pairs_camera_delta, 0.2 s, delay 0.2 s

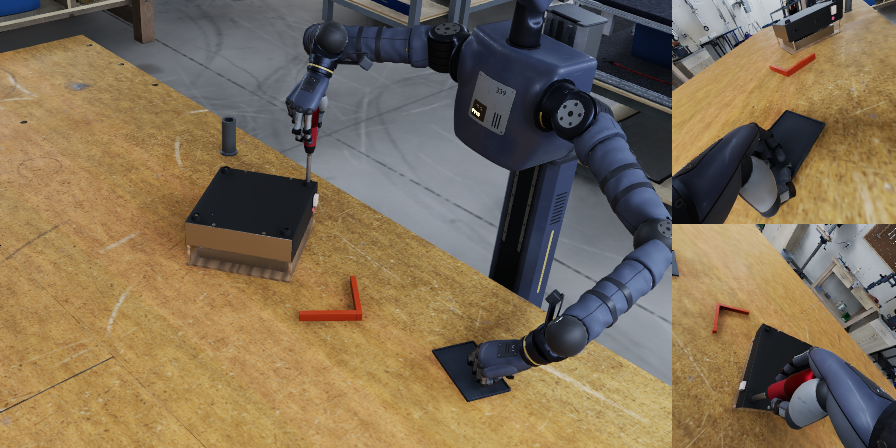R -57 -204 1948, -3 79 61, -51 51 -69, 21, tips 15 30 124, 23 65 125, 6 66 124, -11 43 56, -22 42 51. L 305 297 1673, -1 65 76, 98 16 -13, 3, tips 18 -34 107, 18 -60 108, 6 -43 74, -10 -40 66, -21 -39 60. Base. Camera 1152, 6 -83 -55

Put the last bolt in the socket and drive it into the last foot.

R: position x=-1 y=+3 z=+3 rotation rx=+0.2 ry=+0.1 rz=-0.1 grip=-16 thumb thumb_x=+4 thumb_y=+35 thumb_z=-15 index index_x=-3 index_y=-17 index_z=-6 middle middle_x=+0 middle_y=-16 middle_z=-6 ring ring_x=+0 ring_y=+0 ring_z=+0 little little_x=+0 little_y=+0 little_z=+0 | L: position x=-4 y=+7 z=+7 rotation rx=+0.0 ry=+0.3 rz=+0.2 thumb thumb_x=+0 thumb_y=+0 thumb_z=+0 index index_x=+0 index_y=+0 index_z=+0 middle middle_x=+0 middle_y=+0 middle_z=+0 ring ring_x=+0 ring_y=+0 ring_z=+0 little little_x=+0 little_y=+0 little_z=-1 | base forward=+0 left=+0 turn_left=+0.0
